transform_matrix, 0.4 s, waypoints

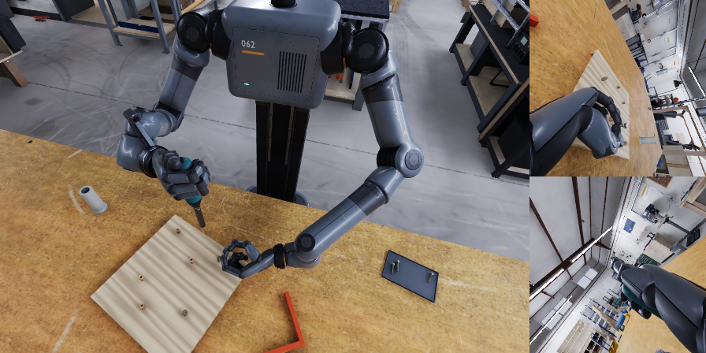R 500 -19 1207, -29 93 21, 96 28 10, 0, tips 69 94 79, 24 46 85, 6 41 81, -13 35 74. L 507 -33 872, -30 -95 9, -85 31 43, 0, tips 17 -40 107, 24 -53 109, 6 -44 70, -13 -41 62. Base. Camera 780 136 1542, -63 -15 -76, -25 97 2
right matrix: -0.035 0.956 -0.293 0.500 -0.235 0.277 0.932 -0.019 0.971 0.101 0.214 1.207; gripper: 0.000; thumb: 0.069 0.094 0.079; index: 0.024 0.046 0.085; middle: 0.006 0.041 0.081; ring: -0.013 0.035 0.074
left matrix: 0.441 -0.847 -0.296 0.507 -0.049 0.306 -0.951 -0.033 0.896 0.434 0.093 0.872; gripper: 0.000; thumb: 0.017 -0.040 0.107; index: 0.024 -0.053 0.109; middle: 0.006 -0.044 0.070; ring: -0.013 -0.041 0.062
base: 0.000 0.000 0.000

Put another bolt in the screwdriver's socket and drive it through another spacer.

right matrix: -0.037 0.955 -0.294 0.500 -0.229 0.278 0.933 -0.019 0.973 0.102 0.209 1.208; thumb: 0.066 0.095 0.079; index: 0.024 0.045 0.080; middle: 0.006 0.042 0.075; ring: -0.013 0.037 0.069
left matrix: 0.442 -0.849 -0.291 0.518 -0.048 0.302 -0.952 -0.073 0.896 0.435 0.092 0.874; thumb: 0.019 -0.043 0.106; index: 0.024 -0.048 0.106; middle: 0.006 -0.044 0.069; ring: -0.013 -0.041 0.061
